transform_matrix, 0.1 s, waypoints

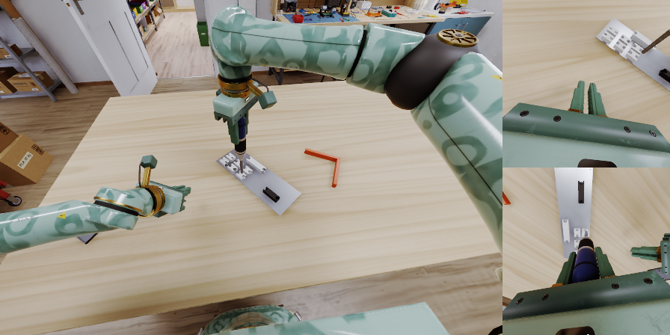R 543 -22 209, 1 0 -100, -80 60 -1, 33. L 481 152 68, 62 -29 -73, -43 -90 0, 9. Base. Camera 180 -9 519, 62 -8 -78, -12 -99 0
right matrix: -0.601 -0.799 0.008 0.543 -0.799 0.601 0.001 -0.022 -0.006 -0.006 -1.000 0.209; gripper: 0.033
left matrix: 0.662 -0.427 0.616 0.481 -0.312 -0.904 -0.291 0.152 0.682 0.000 -0.732 0.068; gripper: 0.009
base: 0.000 0.000 0.000

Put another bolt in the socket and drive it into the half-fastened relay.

right matrix: -0.556 -0.831 0.007 0.544 -0.831 0.556 0.001 -0.025 -0.005 -0.006 -1.000 0.201; gripper: 0.023
left matrix: 0.814 -0.395 0.426 0.480 -0.351 -0.919 -0.181 0.232 0.463 -0.002 -0.886 0.061
base: 0.000 0.001 0.000
